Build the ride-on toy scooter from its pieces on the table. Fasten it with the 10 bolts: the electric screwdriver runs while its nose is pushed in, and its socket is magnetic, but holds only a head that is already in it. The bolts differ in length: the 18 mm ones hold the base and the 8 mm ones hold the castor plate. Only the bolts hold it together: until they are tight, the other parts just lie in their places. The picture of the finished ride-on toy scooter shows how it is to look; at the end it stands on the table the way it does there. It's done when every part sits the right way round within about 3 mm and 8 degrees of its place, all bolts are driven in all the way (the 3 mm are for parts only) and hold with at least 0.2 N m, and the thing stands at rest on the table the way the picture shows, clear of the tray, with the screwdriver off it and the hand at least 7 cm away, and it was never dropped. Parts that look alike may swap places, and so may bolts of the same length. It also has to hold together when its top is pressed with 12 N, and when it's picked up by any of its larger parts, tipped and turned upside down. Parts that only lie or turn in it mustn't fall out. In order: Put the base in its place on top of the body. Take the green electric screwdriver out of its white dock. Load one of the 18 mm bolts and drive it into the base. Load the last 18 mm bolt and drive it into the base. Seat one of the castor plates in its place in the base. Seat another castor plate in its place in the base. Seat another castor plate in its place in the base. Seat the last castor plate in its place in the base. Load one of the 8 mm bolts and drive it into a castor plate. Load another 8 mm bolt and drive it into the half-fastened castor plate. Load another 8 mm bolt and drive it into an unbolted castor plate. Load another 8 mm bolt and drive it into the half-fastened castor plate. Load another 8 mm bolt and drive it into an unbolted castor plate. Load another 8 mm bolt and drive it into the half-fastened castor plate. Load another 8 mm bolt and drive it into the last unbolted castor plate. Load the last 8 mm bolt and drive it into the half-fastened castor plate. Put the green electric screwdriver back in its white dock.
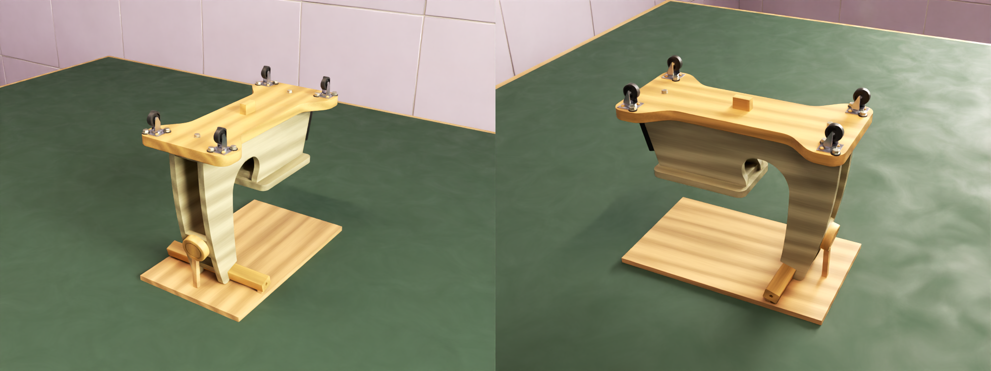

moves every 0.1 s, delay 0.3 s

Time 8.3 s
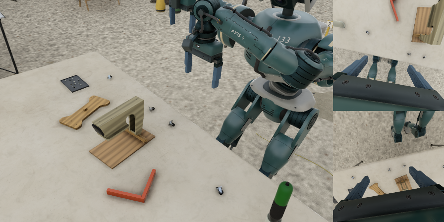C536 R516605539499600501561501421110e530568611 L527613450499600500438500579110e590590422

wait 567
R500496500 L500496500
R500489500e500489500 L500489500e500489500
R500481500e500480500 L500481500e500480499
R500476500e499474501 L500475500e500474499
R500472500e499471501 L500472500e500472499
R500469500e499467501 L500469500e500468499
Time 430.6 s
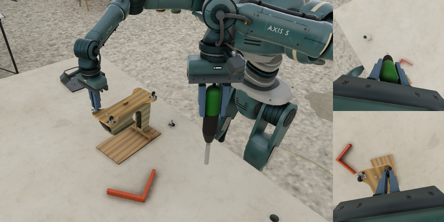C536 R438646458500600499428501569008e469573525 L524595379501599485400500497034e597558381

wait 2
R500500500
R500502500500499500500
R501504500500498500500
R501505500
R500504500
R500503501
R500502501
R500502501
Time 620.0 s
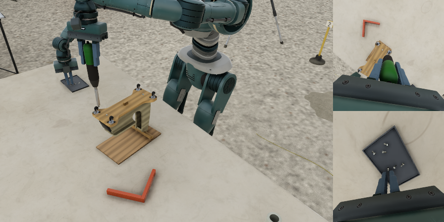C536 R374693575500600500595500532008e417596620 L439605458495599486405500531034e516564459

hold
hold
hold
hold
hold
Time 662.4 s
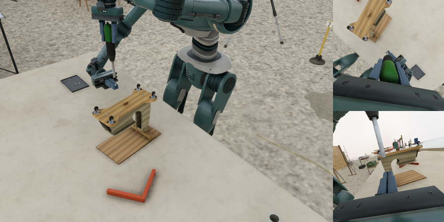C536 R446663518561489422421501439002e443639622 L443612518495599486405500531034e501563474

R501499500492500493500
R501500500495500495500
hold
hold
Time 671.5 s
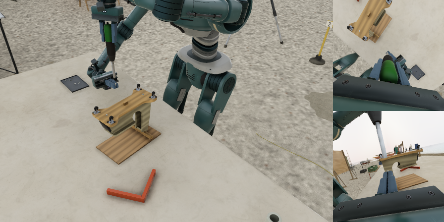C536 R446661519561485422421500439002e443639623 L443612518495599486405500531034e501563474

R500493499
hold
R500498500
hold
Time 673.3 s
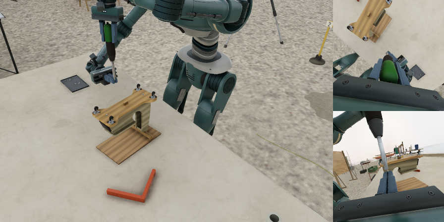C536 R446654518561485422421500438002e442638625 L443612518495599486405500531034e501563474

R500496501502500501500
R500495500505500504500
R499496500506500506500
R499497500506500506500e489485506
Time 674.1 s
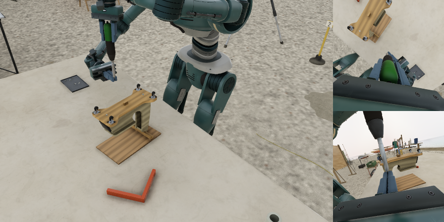C536 R445653518561497421421500439002e438632628 L443611518495599486405500531034e501562474

R501502499
hold
hold
hold
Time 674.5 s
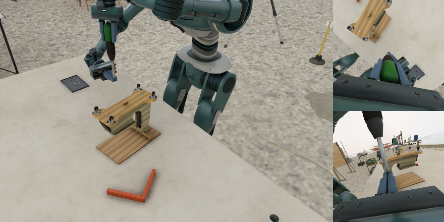C536 R445653518561500421421500439002e437631629 L443611518495599486405500531034e501562474

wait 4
R500500500500500500515
R500500500500500500513
hold
hold
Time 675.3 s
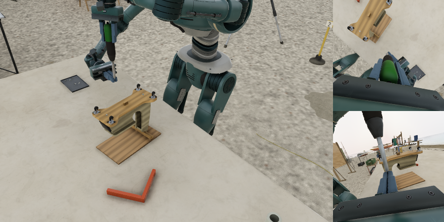C536 R446654518561500421421500439002e437632628 L443612518496599485405500531034e501562474

hold
R499502503
R496502505
R494502507
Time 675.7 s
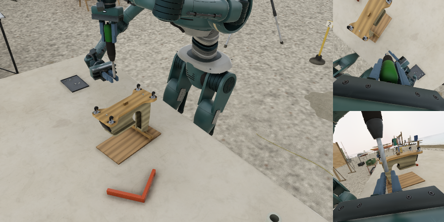C536 R445653518561500421421500439015e437632628 L443612519495599486405500531034e501563474

R495502507
R497502505
hold
hold
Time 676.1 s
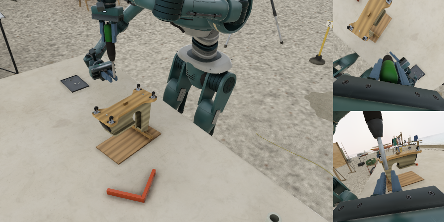C536 R444654520561500421421500439015e437631629 L443612519495599486405500531034e501563474

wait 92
R499500502 L501497500
R495501506 L504494499
R492505510501500505500 L509491497
R492511511503499517500 L518489494
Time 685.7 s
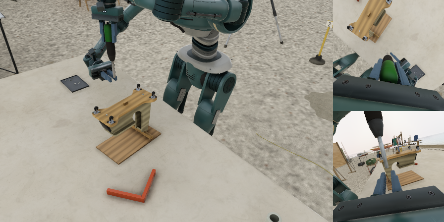C536 R443654521561500421421500439015e437631630 L443612518495599486405500531034e501562474

R495516507505497529503 L527486490
R501522499507494537500 L535483486e527483479
R506526493508492540495 L538482485e532479479
R507527492509489540500 L540482485
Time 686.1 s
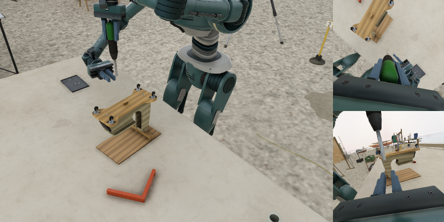C536 R441657524561508421422493438015e436629633 L447609517495599486405500531034e504561471

R506526494510486538495 L538482487
R506525493512482537500 L534483488500500499500e528491485
R506526494513480536500 L528486490e526488490
R505525495514478534500 L519491494
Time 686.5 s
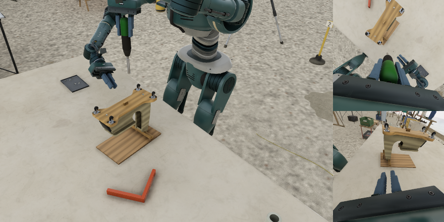C536 R442668523554550432443462427013e429621631 L462602511495599486405500531034e516555462

R503524496516476532500 L511495497
R502523496518475530500
R502522497519475527503
R501522498519476522500
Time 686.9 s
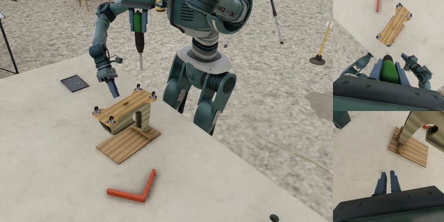C536 R445678520534584458488460409012e423615616 L474597506496599486405500531034e526551457

R499520500515481516496
R499518501508490508500
R500513501503497503500
R501507500
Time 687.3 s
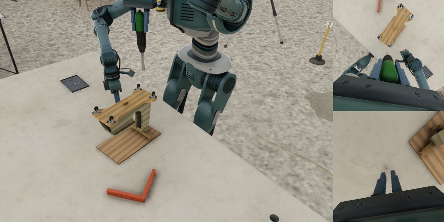C536 R445688519507599492533491406015e424613593 L475596506496599486405500531034e527551456

hold
hold
hold
hold
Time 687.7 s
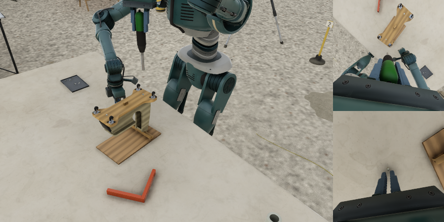C536 R445694519500600501542501409011e426614587 L475596506496599486405500531034e527551456

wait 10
R500502501
R501504501500501500500
R501506501
R501506500
R500506500
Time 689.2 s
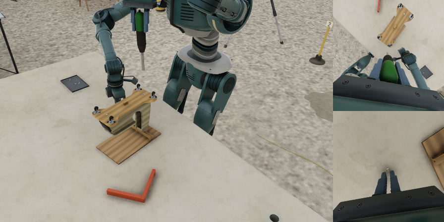C536 R445694519500600501542501409011e426614587 L475596506496599486405500531034e527551456

R500506500
R501506500
R501506500
R500500500
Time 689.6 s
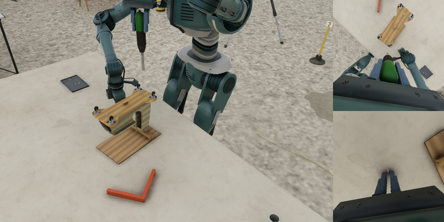C536 R445696519500600501541501409011e427615587 L475596506496599486405500531034e527551456

hold
hold
hold
hold
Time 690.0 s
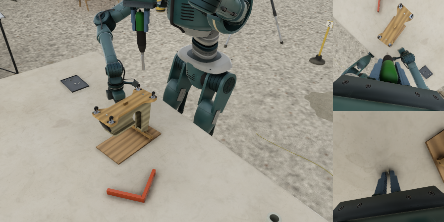C536 R445697519500600501541501409011e427616586 L475596506496599486405500531034e527551456

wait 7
R500500500500500500490
hold
hold
hold
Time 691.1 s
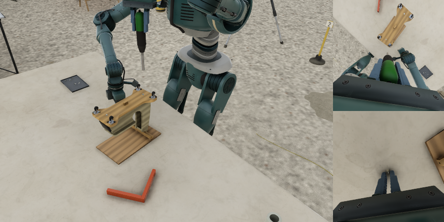C536 R445697519500600501541501409011e427616586 L475596506496599486405500531034e527551456

hold
hold
hold
hold
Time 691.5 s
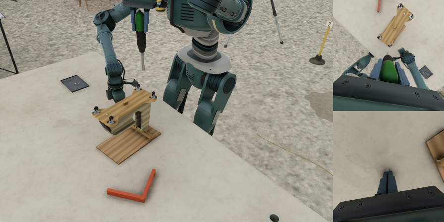C536 R445697519500600501541501409002e427616586 L475596506496599486405500531034e527551456

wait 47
R500499500
R500494500500501499500 L497498502
R501488499498503498500 L492499503
R500482499492511493500 L483504507
R499478500486520486500 L474510510
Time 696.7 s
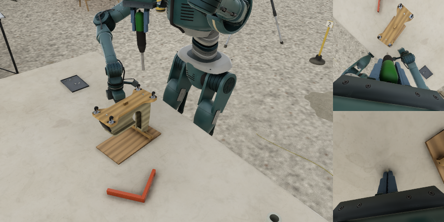C536 R445697519500600501541501409002e427616586 L475596506496599486405500531034e527551456

R499476503483527479500 L466514514
R498475505483530474500 L462515516
R497475506484529471500 L461517517
R496475506486528469500 L461517516
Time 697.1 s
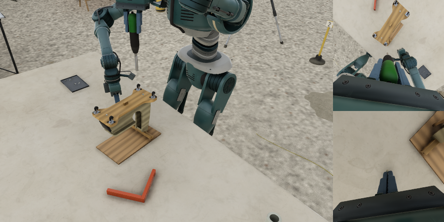C536 R445688519513598485520483404002e424614595 L467599509496599486405501531034e521552460

R495475506488526466500 L465516514
R494475506489524464500 L472513512
R494474506491521462500 L483509508
R496473506493518461500 L491506504
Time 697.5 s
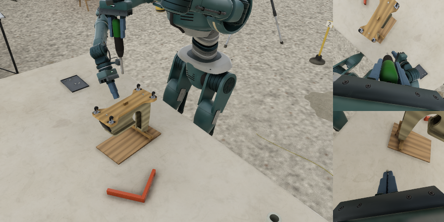C536 R444678521538580453467464413002e424616618 L450607517496599486405501531034e508556469

R500476501494515462500 L497503500
R505482496495511466500
R508491491497506478500
R509498490
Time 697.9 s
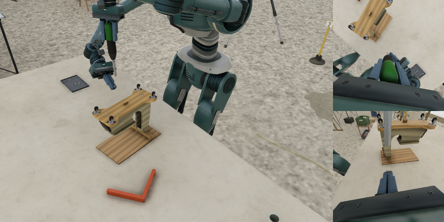C536 R442665524556541428425488435002e431622633 L443611520496599486405500531034e502559475

R506500493499500498500 L500499500
R503500497
hold
hold
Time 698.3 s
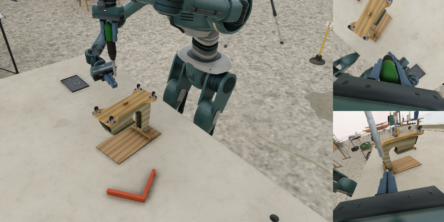C536 R445663520559527424421501439002e433626631 L444611519496599486405500531034e502559475

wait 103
R500498500
R501494500
R502489500
R502485499
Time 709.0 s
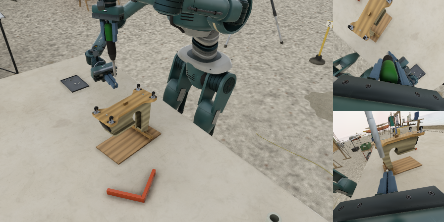C536 R445663520559527424421501439002e434627631 L443611519496599486405500531034e502559475

R502484498
R501487499
R500491500
R499495500
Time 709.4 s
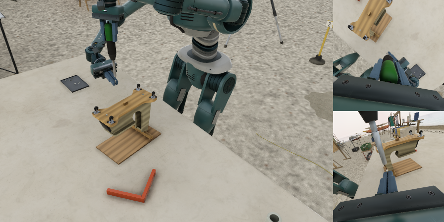C536 R446658520559527424421501439002e433625632 L443611519496599486405500531034e502559475

R500498500
hold
hold
hold
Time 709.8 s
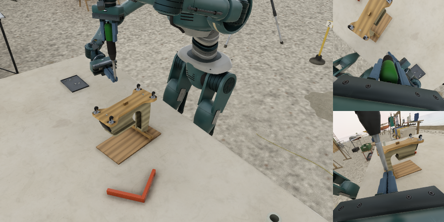C536 R446655519559527424421501439002e432624632 L443611519496599486405500531034e502559475

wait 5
R500499500
R500497500
R500496501
R500496501
R500496500
R500495500
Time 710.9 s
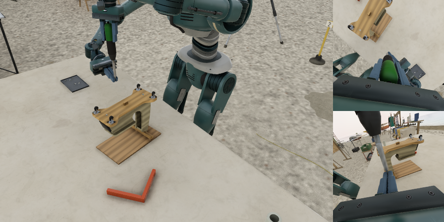C536 R446654519559527424421501439002e432623632 L443611519496599486405500531034e502559475

R500495500
R500494500497500498500
R501494499494500495500
R501494499491500493500
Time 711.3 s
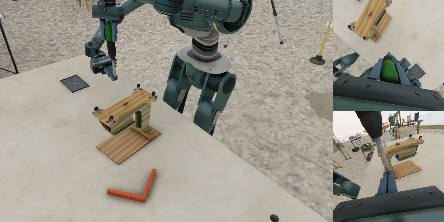C536 R446653520559527424421501439002e431622633 L443611519496599486405500531034e502558475

R501495498489500492500
R501497498489500491500
R502497499489500491500
R502497500491500493500
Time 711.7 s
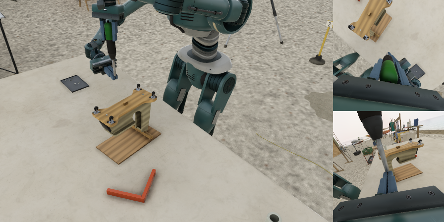C536 R446652520560517422421501439002e434627632 L443610519496599486405500531034e502558475

R501498500
R500500499
R500502499
R501503500
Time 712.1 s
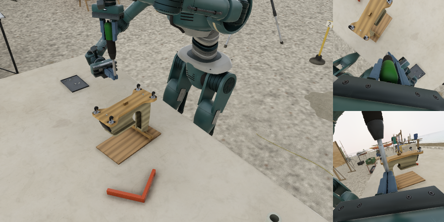C536 R446651519561501421421501439002e438632631 L444610519496599486405501531034e502558475

hold
hold
R500500500
hold
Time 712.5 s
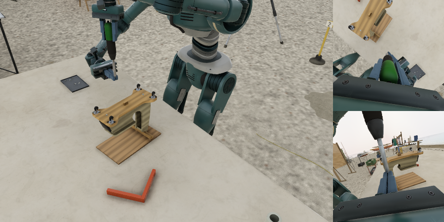C536 R446652519561499421421500439001e439633630 L444611519496599486405501531034e502558475

hold
hold
hold
R500500500500500500514
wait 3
